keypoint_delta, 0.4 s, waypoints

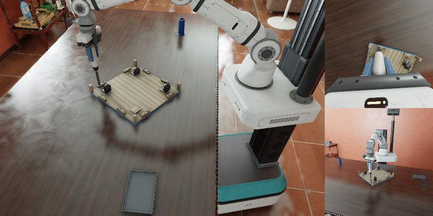R -299 595 968, 0 100 0, 37 0 93, 30. Base. Camera 776, 0 68 73, 100 0 0

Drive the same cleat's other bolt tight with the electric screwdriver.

R500506500511500527489500472 B500500500
